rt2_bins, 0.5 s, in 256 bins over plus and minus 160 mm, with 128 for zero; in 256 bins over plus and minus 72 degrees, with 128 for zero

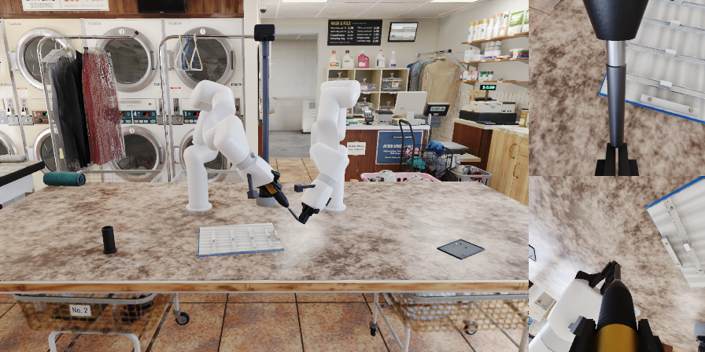R 499 20 242, -35 59 -73, -47 -78 -41, 36. L 439 145 105, 24 -53 -81, -91 -42 0, 2. Camera 1715 -6 627, -96 0 -27, 0 100 0

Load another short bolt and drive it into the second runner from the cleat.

0 128 128 128 116 147 98 252 128 128 128 128 128 128 255
